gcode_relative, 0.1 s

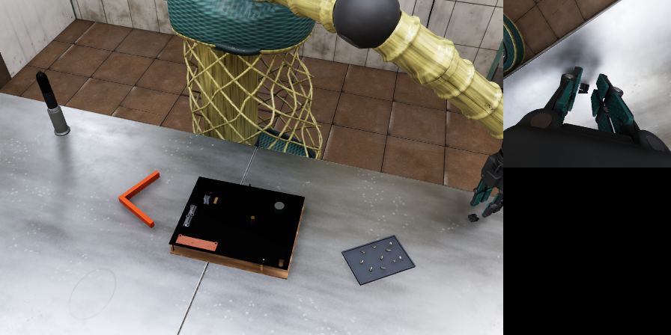R 848 -285 814, 0 -1 -100, 86 -50 0, 27. Base. Camera 759 -1252 1762, -37 58 -73, 84 53 0

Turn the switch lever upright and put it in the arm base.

G91 G1 X0.3 Y-0.6 Z-5.6
